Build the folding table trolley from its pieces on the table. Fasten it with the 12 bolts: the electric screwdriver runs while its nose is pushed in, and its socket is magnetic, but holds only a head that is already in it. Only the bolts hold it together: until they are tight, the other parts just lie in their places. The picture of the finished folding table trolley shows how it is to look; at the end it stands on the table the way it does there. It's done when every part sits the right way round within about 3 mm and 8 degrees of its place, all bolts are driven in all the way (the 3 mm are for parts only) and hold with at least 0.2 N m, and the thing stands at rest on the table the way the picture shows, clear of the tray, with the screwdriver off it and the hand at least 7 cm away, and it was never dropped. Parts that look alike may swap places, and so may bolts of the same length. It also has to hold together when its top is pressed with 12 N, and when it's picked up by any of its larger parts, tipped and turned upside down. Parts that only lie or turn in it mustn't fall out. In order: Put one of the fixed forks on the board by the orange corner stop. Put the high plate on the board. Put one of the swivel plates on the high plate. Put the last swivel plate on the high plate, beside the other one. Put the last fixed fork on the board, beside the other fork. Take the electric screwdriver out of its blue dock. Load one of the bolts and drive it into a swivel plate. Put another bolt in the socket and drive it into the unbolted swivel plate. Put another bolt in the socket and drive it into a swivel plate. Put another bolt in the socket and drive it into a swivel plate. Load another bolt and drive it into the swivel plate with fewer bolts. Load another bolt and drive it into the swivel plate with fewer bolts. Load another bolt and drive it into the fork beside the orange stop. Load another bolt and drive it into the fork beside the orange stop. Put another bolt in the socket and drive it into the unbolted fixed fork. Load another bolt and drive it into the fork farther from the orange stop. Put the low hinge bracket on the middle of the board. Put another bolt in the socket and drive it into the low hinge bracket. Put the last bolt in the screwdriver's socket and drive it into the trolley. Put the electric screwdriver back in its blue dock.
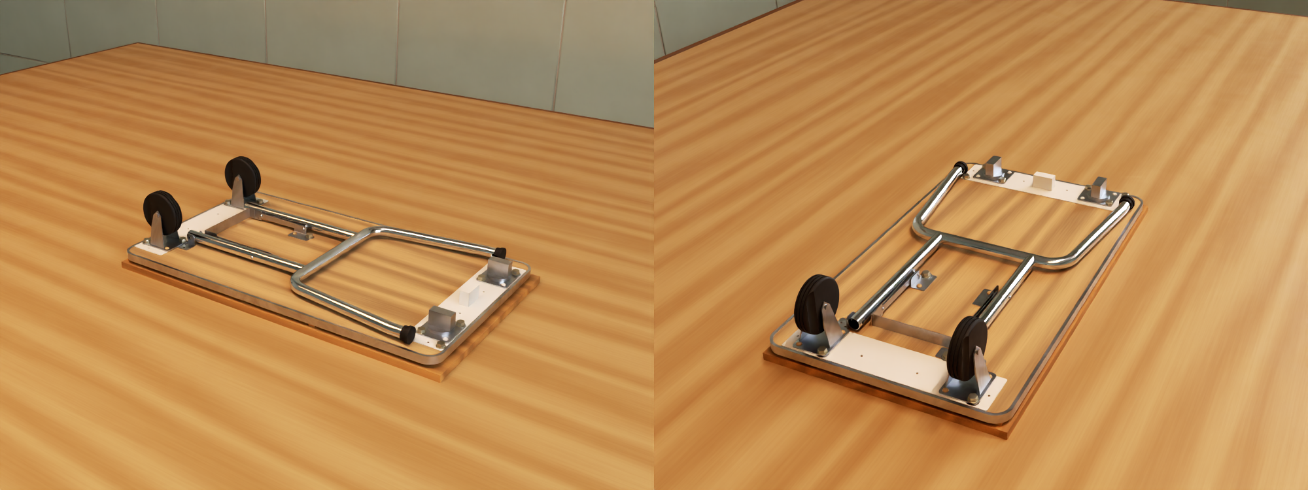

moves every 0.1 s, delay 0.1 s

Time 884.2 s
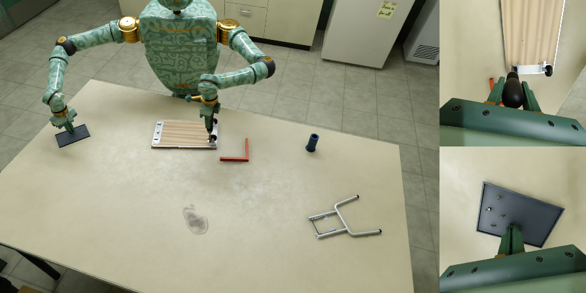C550 R323776505501600500453500412003e323698574 L496740486500600500529500596034e556694525

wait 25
R500498501
R500495500 L500499501
R502491500 L500500501
R505487500499500499500 L501501501
R513485500499499497500 L501502501
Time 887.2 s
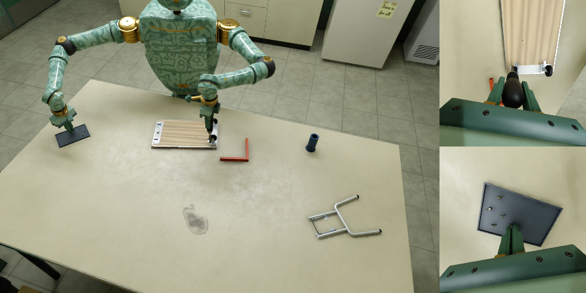C550 R323774505501600500453500412003e323698574 L496741486500600500529500596034e556694525

R524485500500498495500 L500503501
R536485499500496493500 L500504501
R545487498499496492500 L500504501
R549490499499496490500 L500504501
R549491500499495490500 L500504501
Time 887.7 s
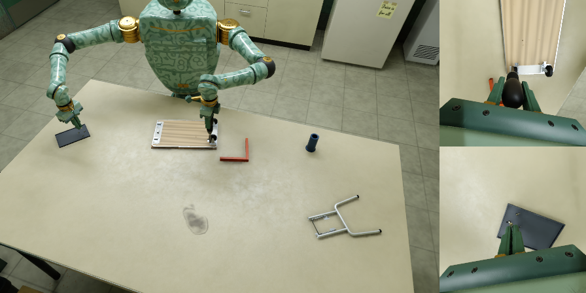C550 R339766504511599498457503410003e323696575 L496741486500600500529500596034e556694525

R549492500499495490500 L500505501
R551492500499496489500 L500505501
R551493500499496489500 L500505501
R551494500498495490500 L500505501
R549495499498496490500 L500506500
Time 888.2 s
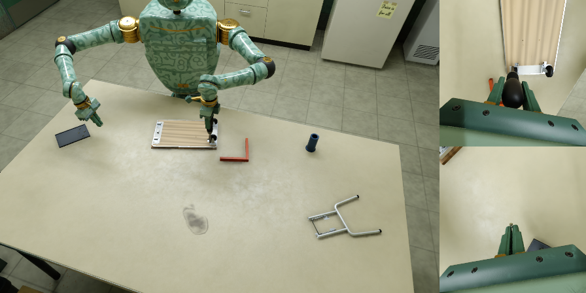C550 R366762505529596498466509406003e324698572 L496742486500600499529500596034e556694525

R548496498498496489500e506504488
R548496497498496489500
R548497497498496490500 L501506501
R550497498497496490500
R549495497497496490500
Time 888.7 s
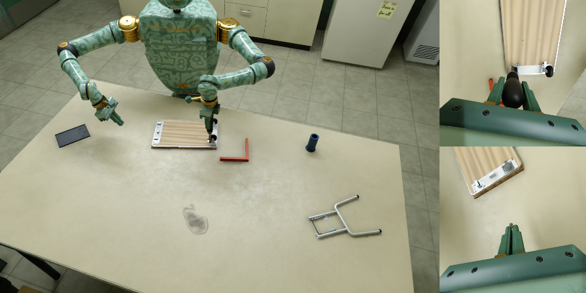C550 R392760504546589498475511404003e328701564 L496742486500600500529500596034e556694525

R550495496497496489500 L500506500
R550499496497496490500
R551500498496497490500
R550499500496497490500
R550499500496497489500e517515483
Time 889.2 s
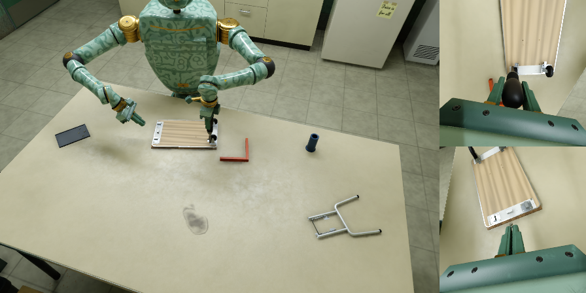C550 R419759503562579497484509402003e335709555 L496742486500600500529500596034e556694525

R550500499496497489500
R550502498496497490500
R550503497496497490500
R549505497496497491500
R544508499496498492500 L500504501
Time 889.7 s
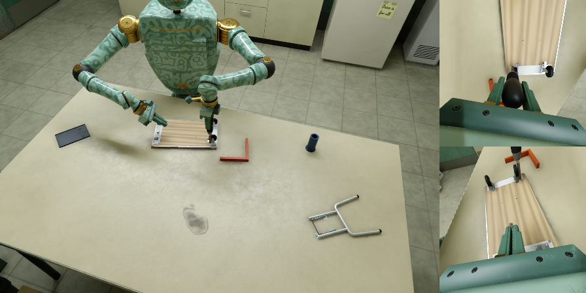C550 R446759503576565497492505400003e347718546 L496742486500600500529500596034e556695525

R536511499497498493500
R527514499498499495500
R519517499498500497500
R513518499
R507515499
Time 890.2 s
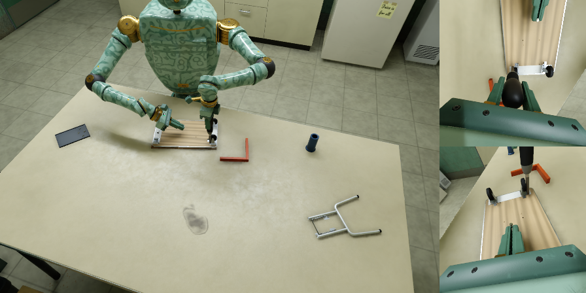C550 R464766502582557497496501400003e358728542 L496742486500600500529500596034e556695525

R503511500
R501507500 L501505501
R500504500
L500504501
hold
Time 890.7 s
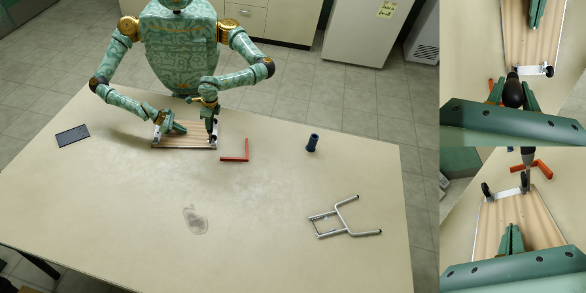C550 R466771502583556496495501400003e361731542 L496743486499600500529500596034e556695525

hold
L500504502499502500500
hold
hold
hold
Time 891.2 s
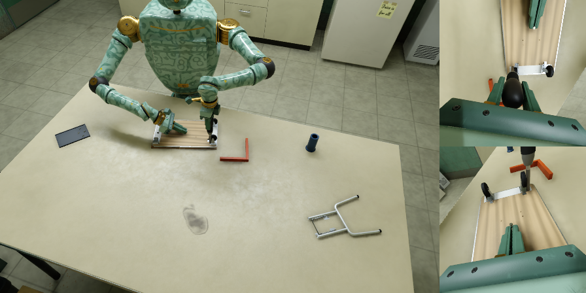C550 R466771502583556496495500400003e361731542 L496742486500600501529499596034e556695525

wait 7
L500503502
hold
L500501502
L500498502
L500495502
L500489502
L500480501
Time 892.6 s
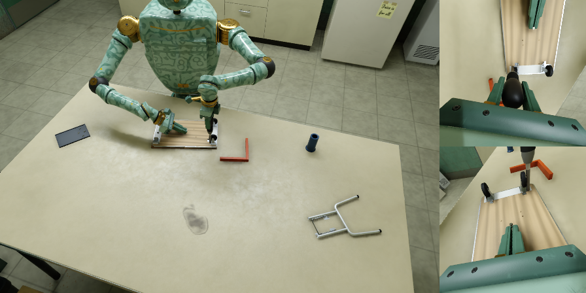C550 R466771502583556496495501400003e361731542 L496741486500600501529499596034e556694525

R500497500 L500474501
R498493500 L499475501
R495486501500502501500 L496476501501498502500
R489481501500505502500 L493478502502496504500
R482478501501509503500 L491484504503494507500
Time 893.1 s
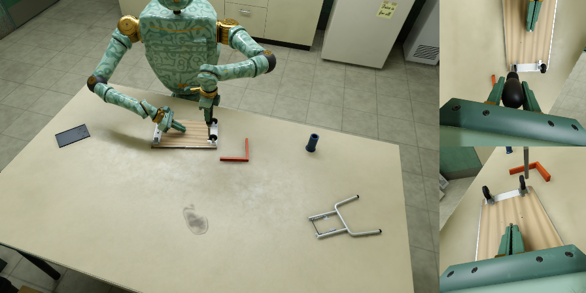C550 R465767502582557495493501400003e359729542 L495729486498600501527500596034e556686525

R476476500501512504500 L489490505504492510500
R475478501501513504500 L487495506506490512500
R478482502501511504500 L485496507507489513500
R485489501500508503500 L485497507507489513500
R491494501500505501500 L485497508507489513500
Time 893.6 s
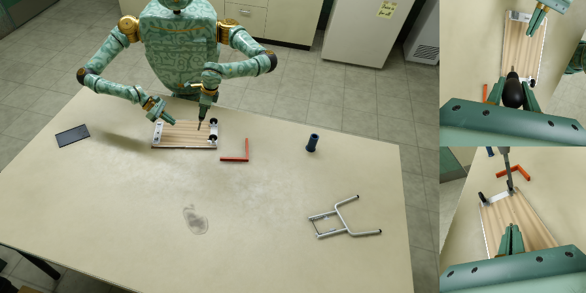C550 R453756502575563479473501404003e348721546 L488725489477597509511494599034e557686526

L484496508508489513500
L484496508508490513500
L484496508509490513500
L485496508509490512500
L486495508509491511500
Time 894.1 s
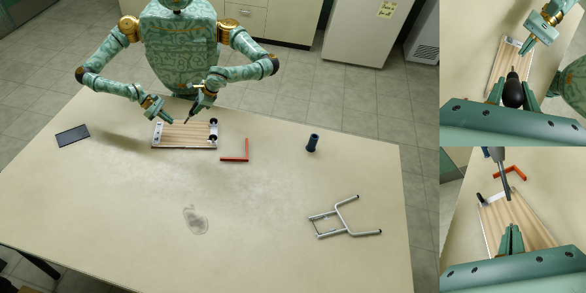C550 R451755502574563477470501405003e347721547 L479723493452586516494479598034e560692528

L489495507507493509500
L493497504505495506500
L496499502503498504500
L498499501501499502500
hold
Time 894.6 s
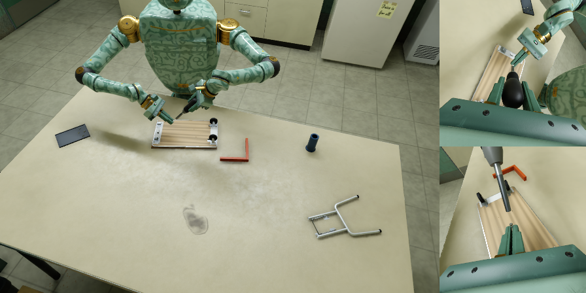C550 R451755502574563477470501405003e347721547 L474722495440578519488469594034e562696529

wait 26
L500499501
L498501502
L496504503
L494506504
L493507504
